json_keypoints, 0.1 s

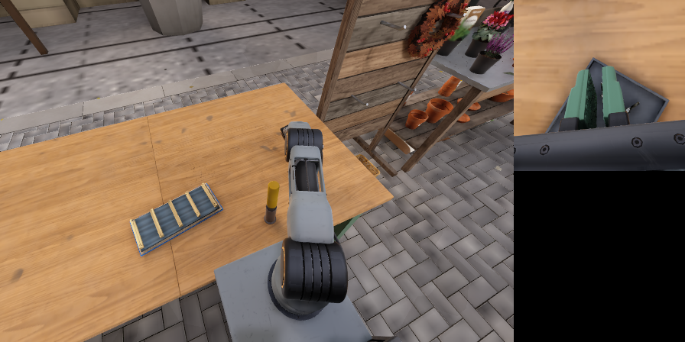R 441 -288 35, -78 -15 -61, -19 98 0, 11. Base. Camera 9 138 774, 56 -23 -79, -38 -92 0
{"arm": {"points": [534.1, -270.8, 108.3, 443.6, -303.4, 34.9, 437.9, -273.3, 34.9]}, "base": [0.0, 0.0, 0.000]}

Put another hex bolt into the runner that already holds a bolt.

{"arm": {"points": [540.2, -269.3, 104.0, 445.8, -308.3, 37.6, 438.0, -267.4, 37.6]}}
